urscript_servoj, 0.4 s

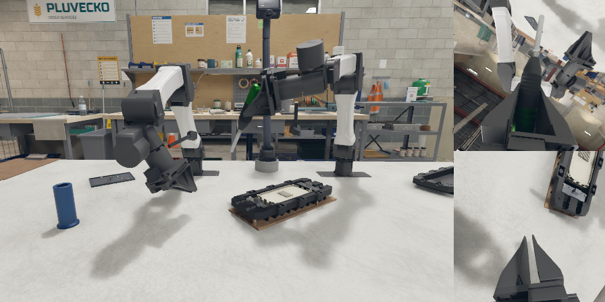R joints -6 34 78 77 65 17, 408 -252 72, -10 44 -89, 44 82 36, 12. L joints 37 17 84 14 25 -1, 339 -103 270, -23 -96 -18, 92 -16 -35, 35. Camera 1019 -143 312, -97 -3 -22, -3 100 0
servoj([-0.1069, 0.5957, 1.3687, 1.3366, 1.1260, 0.2953]) # right
rq_move(215) # right
servoj([0.6463, 0.2965, 1.4589, 0.2451, 0.4443, -0.0241]) # left
rq_move(135) # left

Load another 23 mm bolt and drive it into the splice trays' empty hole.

servoj([-0.3094, 0.4976, 1.5146, 1.3735, 1.1901, 0.1638]) # right
servoj([0.6463, 0.2996, 1.4529, 0.2421, 0.4429, -0.0177]) # left
rq_move(170) # left
